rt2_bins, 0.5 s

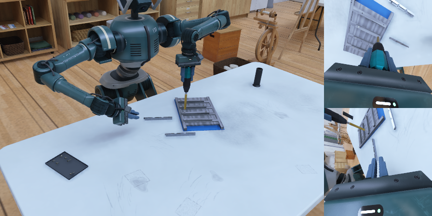R 388 -239 861, -4 84 -54, 63 -40 -66, 8. L 403 47 973, 1 0 -100, -35 -94 0, 33. Base. Camera 1356 -873 1575, -67 54 -50, 62 79 3

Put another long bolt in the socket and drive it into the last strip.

0 127 88 127 87 176 81 235 128 128 128 128 128 128 254 128 128 128
